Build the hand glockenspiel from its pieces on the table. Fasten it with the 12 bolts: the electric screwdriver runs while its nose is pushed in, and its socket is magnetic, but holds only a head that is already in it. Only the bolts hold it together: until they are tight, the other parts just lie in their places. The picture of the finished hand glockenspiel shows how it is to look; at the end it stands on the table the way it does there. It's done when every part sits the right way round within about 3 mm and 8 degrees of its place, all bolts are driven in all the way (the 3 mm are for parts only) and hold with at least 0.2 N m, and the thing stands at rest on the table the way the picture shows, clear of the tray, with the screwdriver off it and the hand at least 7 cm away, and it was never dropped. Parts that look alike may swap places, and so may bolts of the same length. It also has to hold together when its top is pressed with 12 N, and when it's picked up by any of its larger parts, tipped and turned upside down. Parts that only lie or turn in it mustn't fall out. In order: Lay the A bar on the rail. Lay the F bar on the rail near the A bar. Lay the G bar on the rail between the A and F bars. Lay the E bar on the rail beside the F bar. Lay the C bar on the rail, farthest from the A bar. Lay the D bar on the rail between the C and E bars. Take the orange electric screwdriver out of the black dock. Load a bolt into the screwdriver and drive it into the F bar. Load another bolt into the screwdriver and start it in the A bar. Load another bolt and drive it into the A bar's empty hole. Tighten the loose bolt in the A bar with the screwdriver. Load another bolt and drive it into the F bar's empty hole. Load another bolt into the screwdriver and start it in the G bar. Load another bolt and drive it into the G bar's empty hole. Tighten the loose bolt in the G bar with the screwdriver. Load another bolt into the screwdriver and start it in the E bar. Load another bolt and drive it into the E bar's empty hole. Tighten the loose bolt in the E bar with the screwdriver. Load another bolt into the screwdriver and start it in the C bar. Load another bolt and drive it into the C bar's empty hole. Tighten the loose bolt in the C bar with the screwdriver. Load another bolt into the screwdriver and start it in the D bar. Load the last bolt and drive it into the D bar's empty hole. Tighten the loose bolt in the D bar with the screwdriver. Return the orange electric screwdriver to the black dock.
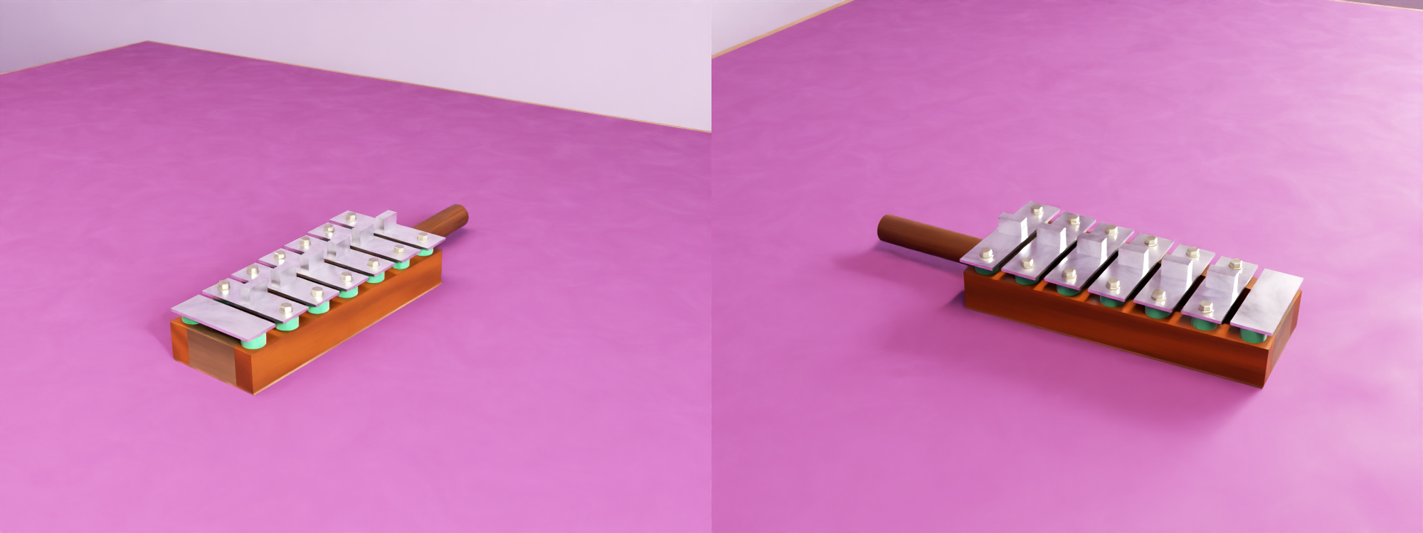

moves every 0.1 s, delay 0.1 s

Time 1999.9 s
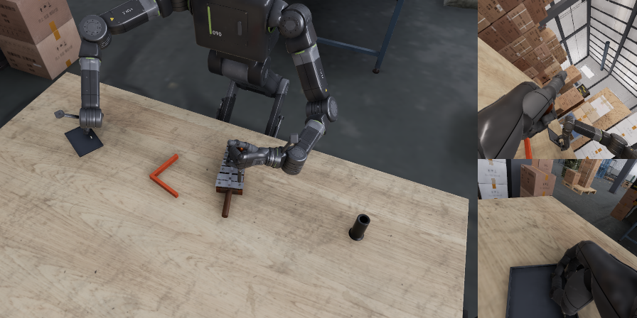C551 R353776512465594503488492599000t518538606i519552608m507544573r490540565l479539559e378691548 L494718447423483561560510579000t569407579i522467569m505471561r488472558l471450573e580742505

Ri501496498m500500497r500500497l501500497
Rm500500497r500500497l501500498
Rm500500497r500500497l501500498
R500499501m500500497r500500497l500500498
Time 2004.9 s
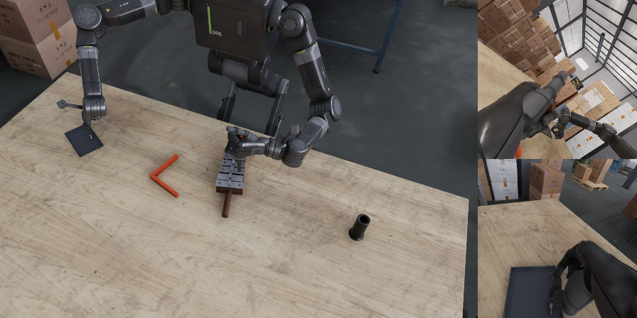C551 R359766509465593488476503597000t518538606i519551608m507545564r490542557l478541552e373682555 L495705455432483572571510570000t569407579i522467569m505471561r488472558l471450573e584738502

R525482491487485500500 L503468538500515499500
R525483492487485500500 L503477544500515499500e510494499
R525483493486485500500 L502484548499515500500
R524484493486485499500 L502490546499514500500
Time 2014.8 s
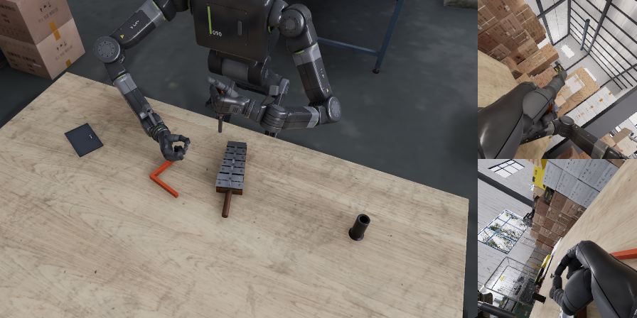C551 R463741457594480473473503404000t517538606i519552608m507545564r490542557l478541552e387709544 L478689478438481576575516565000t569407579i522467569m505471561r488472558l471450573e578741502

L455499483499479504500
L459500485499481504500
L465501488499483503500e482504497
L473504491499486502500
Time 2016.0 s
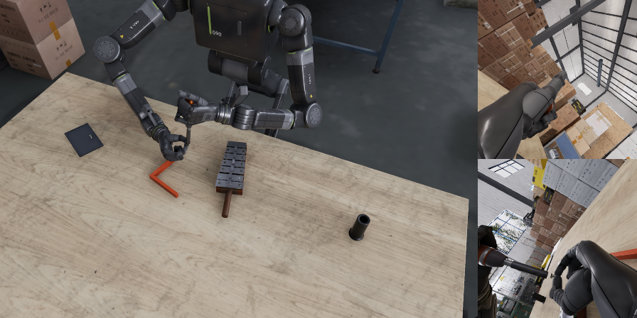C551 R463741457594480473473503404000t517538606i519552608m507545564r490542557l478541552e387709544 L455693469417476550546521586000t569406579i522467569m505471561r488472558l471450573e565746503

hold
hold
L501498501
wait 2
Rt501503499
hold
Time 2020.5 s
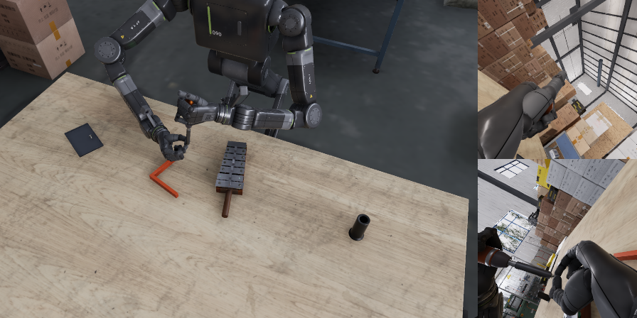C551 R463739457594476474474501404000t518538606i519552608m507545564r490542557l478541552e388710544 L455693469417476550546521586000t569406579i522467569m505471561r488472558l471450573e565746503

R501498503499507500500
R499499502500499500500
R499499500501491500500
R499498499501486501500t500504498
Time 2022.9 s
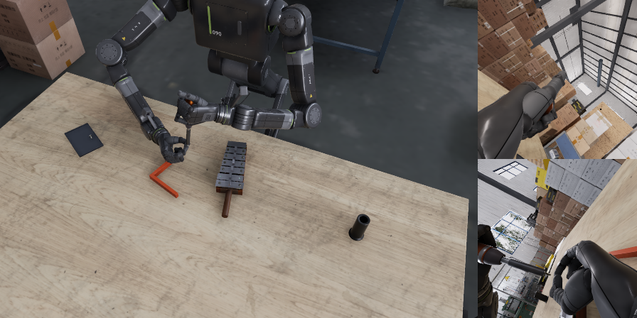C551 R463742457594476475474502403000t518540605i520550607m507545564r490542557l478541552e389711544 L455693469417476550546521586000t569406579i522467569m505471561r488472558l471450572e565746503

hold
hold
hold
hold
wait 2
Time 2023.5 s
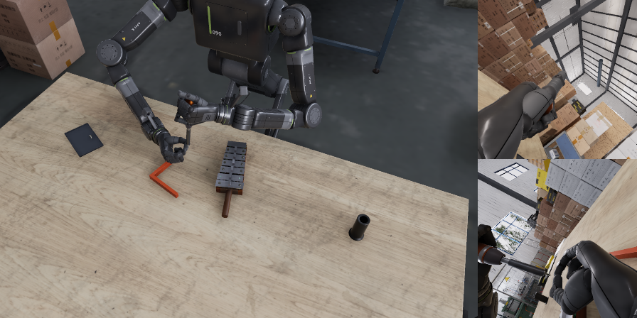C551 R463742457594476474474501403000t518540605i520550607m507545564r490542557l478541552e389712544 L455693469417476550546521586000t569406579i522467569m505471561r488472558l471450572e565746503

hold
hold
hold
hold
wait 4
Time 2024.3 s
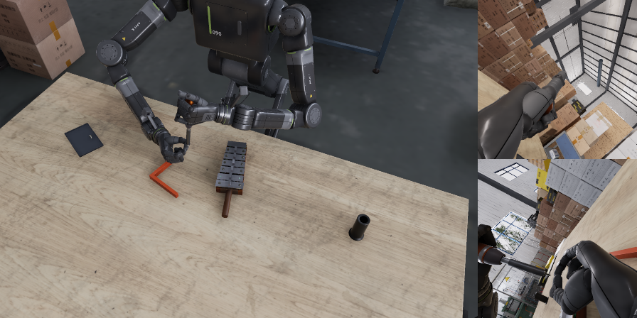C551 R463742457594476474474501404000t518540605i520550607m507545564r490542557l478541552e389711544 L455693469417476550546521586000t569406579i522467569m505471561r488472558l471450572e565746503

hold
hold
hold
hold
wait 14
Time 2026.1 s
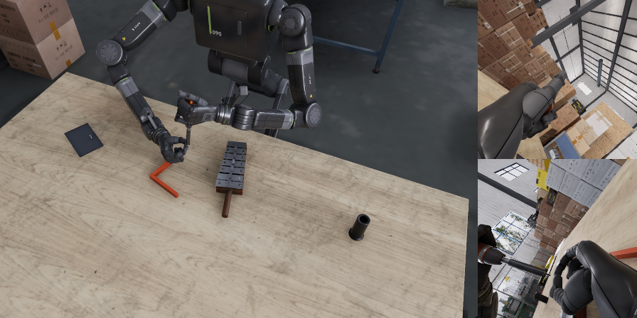C551 R463742457594476474474501403000t518540605i520550607m507545564r490542557l478541552e389711544 L455693469417476550546521586000t569406579i522467569m505471561r488472558l471450572e565746503

hold
hold
hold
hold
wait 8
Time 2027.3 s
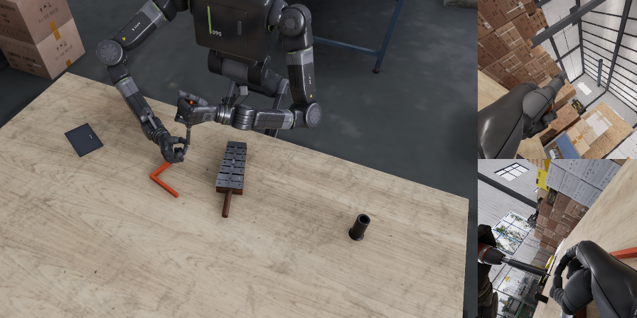C551 R463742457594476474474501404000t518540605i520550607m507545564r490542557l478541552e389711544 L455693469417476550546521586000t569406579i522467569m505471561r488472558l471450572e565746503

hold
hold
hold
hold
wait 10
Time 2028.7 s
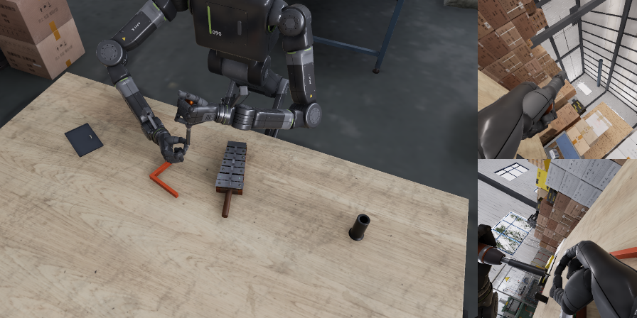C551 R463742457594476474474501404000t518540605i520550607m507545564r490542557l478541552e389711544 L455693469417476550546521586000t569406579i522467569m505471561r488472558l471450572e565746503

hold
hold
hold
hold
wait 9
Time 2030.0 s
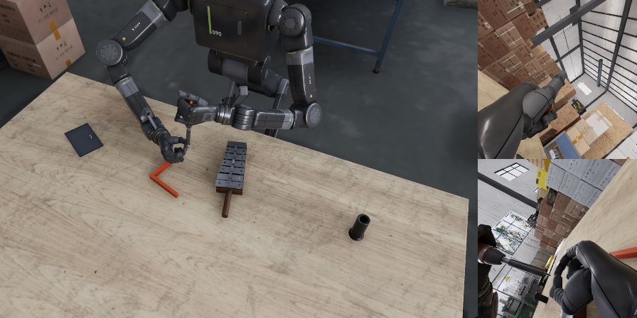C551 R463742457594476474474501404000t518540605i520550607m507545564r490542557l478541552e389711544 L455693469417476550546521586000t569406579i522467569m505471561r488472558l471450572e565746503

hold
hold
hold
hold
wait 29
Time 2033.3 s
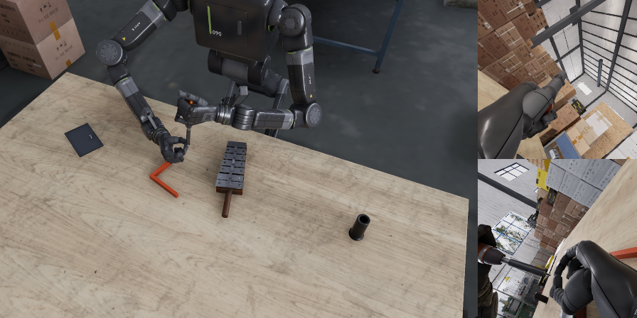C551 R463742457594476474474501404000t518540605i520550607m507545564r490542557l478541552e389711544 L455693469417476550546521586000t569406579i522467569m505471561r488472558l471450572e565746503

hold
hold
hold
hold
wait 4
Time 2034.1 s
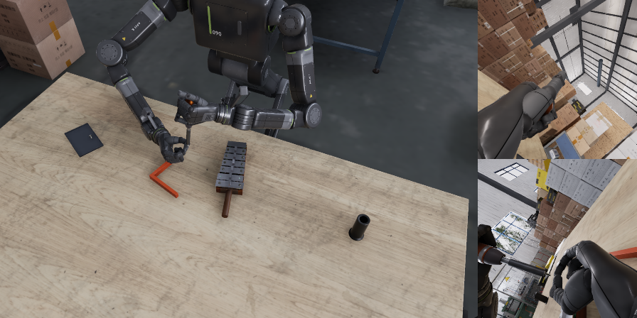C551 R463742457594476474474501404000t518540605i520550607m507545564r490542557l478541552e389711544 L455693469417476550546521586000t569406579i522467569m505471561r488472558l471450572e565746503

hold
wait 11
R500499501 L501499501
R498500501 L504498500
R494502503 L510498498
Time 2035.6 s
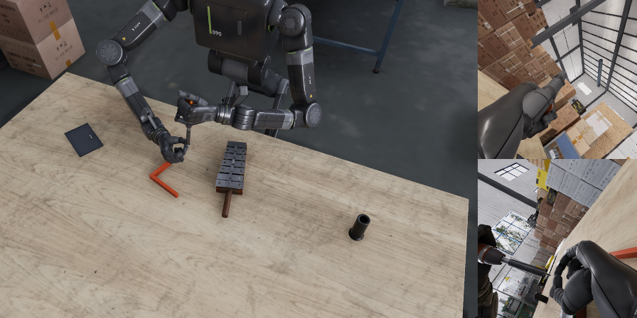C551 R463742457594476474474501403000t518540605i520550607m507545564r490542557l478541552e389711544 L455693469417476550546521586000t569406579i522467569m505471561r488472558l471450572e565746503

R491505505500499502500 L518499494500500498500
R492506508500498505500 L527503490501500497500
R496505511500497509500 L536507486501500497500
R500504514499496513500 L541513483501499496500
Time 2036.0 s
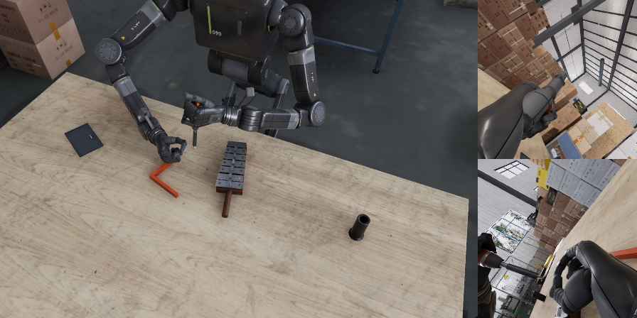C551 R460745459595480476475500403000t518540605i520550607m507545564r490542557l478541552e387710545 L464694465416478550547519586000t569406579i522467569m505471561r488472558l471450572e572745505

R503501516498495516500 L543519483501499496500
R507501517498494518500e488479502 L542525483502499496500
R508501517499493519500 L540529483502499496500
R509502517499493519500 L535530485501499496500
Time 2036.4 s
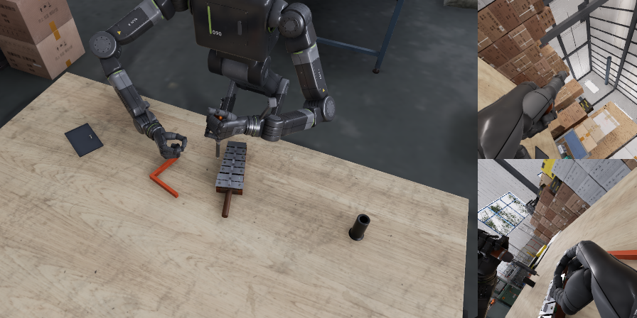C551 R462747466599502483483493402000t518540605i520550607m507545564r490542557l478541552e382702547 L481703458414481548546514588000t569406579i522467569m505471561r488472558l471450572e581745512

R509502517498493519500 L529529487501500497500
R509502516498493519500 L521526492501500498500
R510501515499493519500 L513521496
R512501512499493519500 L506515499500500499500e502500504
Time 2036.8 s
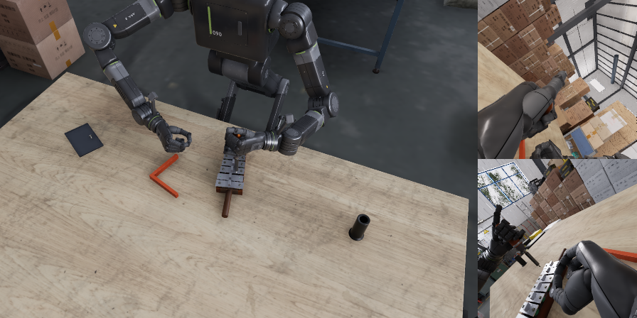C551 R465749472596528492495489401000t518540605i520550607m507545564r490542557l478541552e379696548 L492715452413483547545510589000t569406579i522467569m505471561r488472558l471450572e583746517

R515501508498493519500 L502509500
R518502505498493519500 L501504500
R521501502498493519500 L500501500
R522502500499494519500
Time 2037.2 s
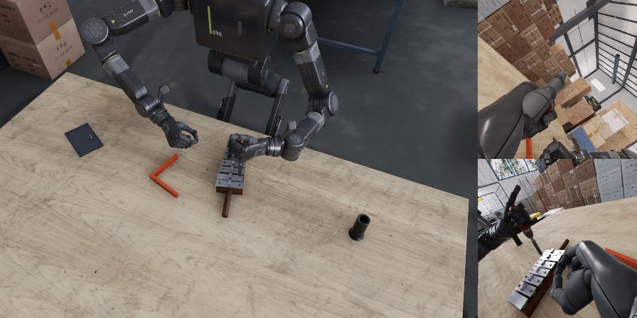C551 R471752476585553500508487401000t518540605i520550607m507545564r490542557l478541552e379695547 L493719452413483547546510588000t569406579i522467569m505471561r488472558l471450572e583746517

R522503500499494519500
R521504501499494519500
R520503500498494519500
R521503500498494519500
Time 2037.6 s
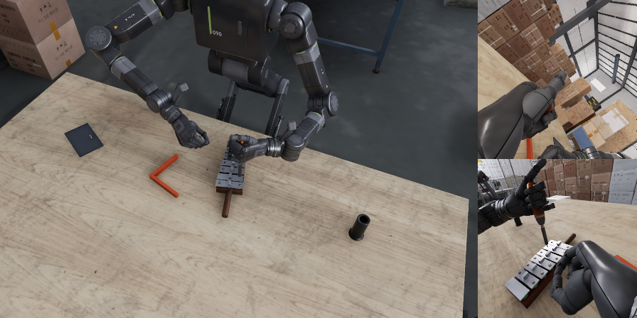C551 R480754476568573506520489403000t518540605i520550607m507545564r490542557l478541552e384703545 L493719452413483547546510588000t569406579i522467569m505471561r488472558l471450572e583746517

R522504500498494519500
R523504500498493519500
R523504500499493519500
R523504498499494518500
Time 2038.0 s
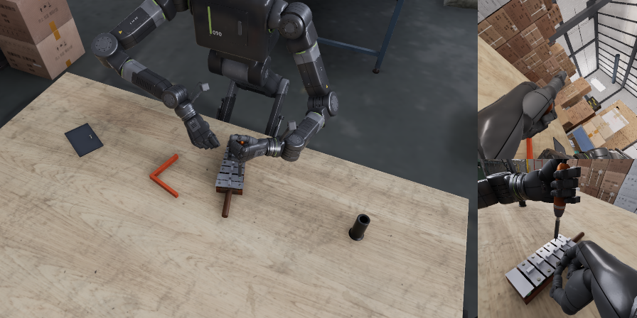C551 R488757475546588509531494405000t518540605i520550607m507545564r490542557l478541552e392702533 L493719452413483547546510588000t569406579i522467569m505471561r488472558l471450572e583746517

R525505494499495515500
R526506490499496512500
R522508488499497508500
R517508489499499505500
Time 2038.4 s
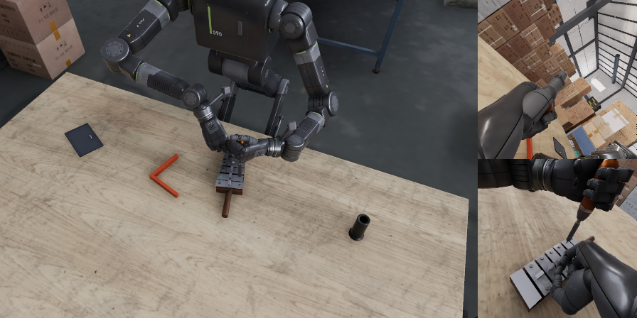C551 R497760472527596511538500408000t518540605i520550607m507545564r490542557l478541552e405700522 L493719452413483547546510588000t569406579i522467569m505471561r488472558l471450572e583746517

R509506492
R504503496
R501501499
hold
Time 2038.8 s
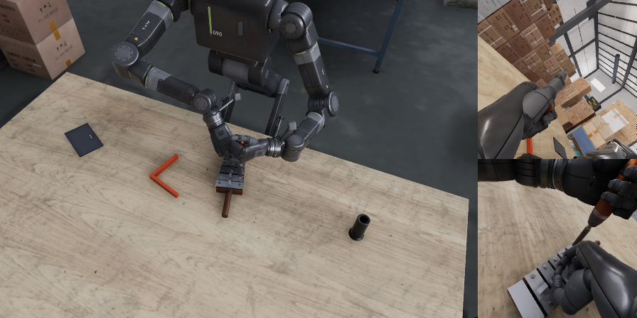C551 R501763469524597510538501408000t518540605i520550607m507545564r490542557l478541552e409700520 L493719452413483547546510588000t569406579i522467569m505471561r488472558l471450572e583746517

hold
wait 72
L500499500
hold
L500498500
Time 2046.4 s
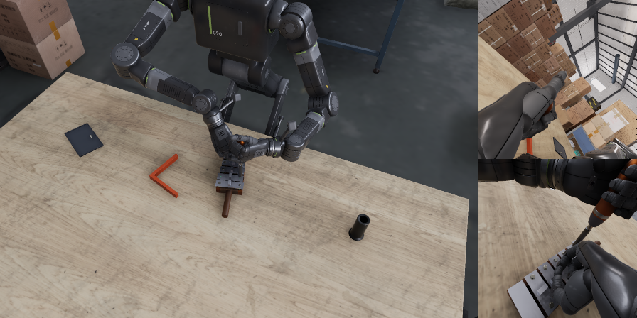C551 R501763469524597510538500408000t518540605i520550607m507545564r490542557l478541552e409701520 L493719452413483547546510588000t569406579i522467569m505471561r488472558l471450572e583746517

hold
L500498500
hold
hold
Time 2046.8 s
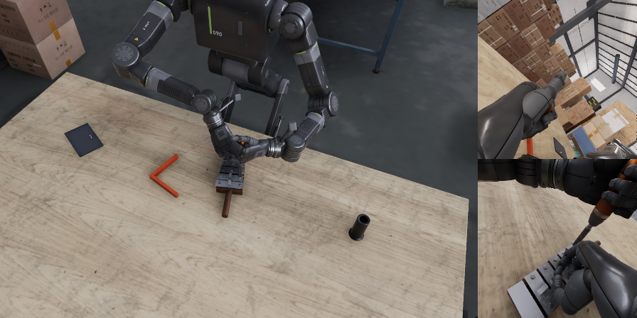C551 R501763469524597510538500408000t518540605i520550607m507545564r490542557l478541552e409701520 L493719451413483547546510588000t569406579i522467569m505471561r488472558l471450572e583746517

hold
L499499501
L499500501
L498500501
L498500501
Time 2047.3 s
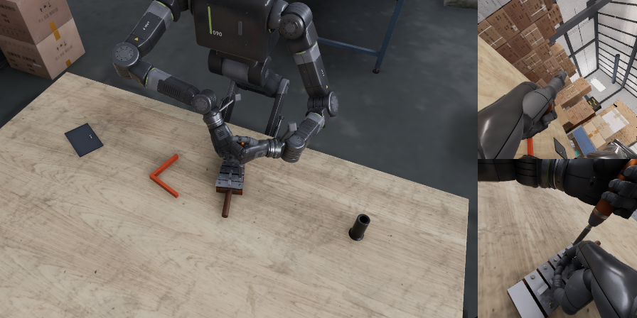C551 R501763469524597510538500408000t518540605i520550607m507545564r490542557l478541552e409701520 L493719451413483547546510588000t569406579i522467569m505471561r488472558l471450572e583746517

hold
L501499501
hold
L501498502
